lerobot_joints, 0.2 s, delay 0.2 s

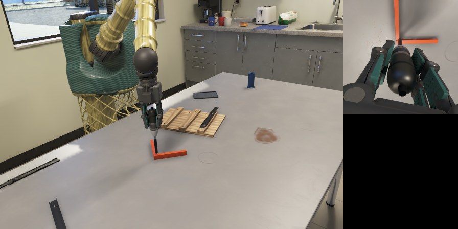R joints 135 22 -58 86 35 -56 9, 540 -841 925, 2 1 -100, 100 7 2, 33. Torso joints 527. Base. Camera 831 -1717 1374, -22 88 -42, 98 21 -6
{"j1.pos": 135.2, "j2.pos": 21.8, "j3.pos": -57.9, "j4.pos": 86.2, "j5.pos": 34.7, "j6.pos": -56.4, "j7.pos": 8.8, "grip.pos": 29, "t1.pos": 527.0, "forward.pos": 0.0, "left.pos": 0.0, "turn_left.pos": 0.0}

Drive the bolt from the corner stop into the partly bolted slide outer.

{"j1.pos": 133.2, "j2.pos": 20.5, "j3.pos": -59.5, "j4.pos": 86.2, "j5.pos": 37.7, "j6.pos": -57.4, "j7.pos": 18.6, "grip.pos": 21, "t1.pos": 527.0, "forward.pos": 0.0, "left.pos": 0.0, "turn_left.pos": 0.0}
